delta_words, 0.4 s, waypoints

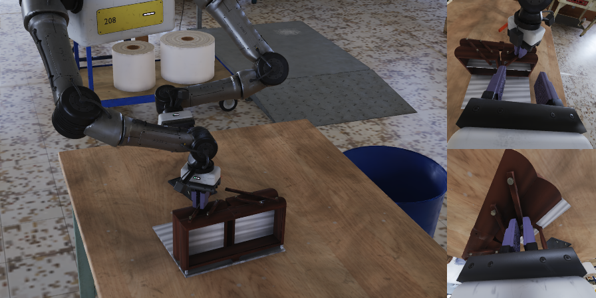R -39 994 1593, 0 100 0, -95 0 32, 10. L -93 900 1750, 32 36 -88, -94 1 -34, 54. Base. Camera 1174, 1 46 89, 100 -2 0

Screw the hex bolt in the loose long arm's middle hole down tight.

R up 1 away 1 ccw 55 L right 0 B500500500
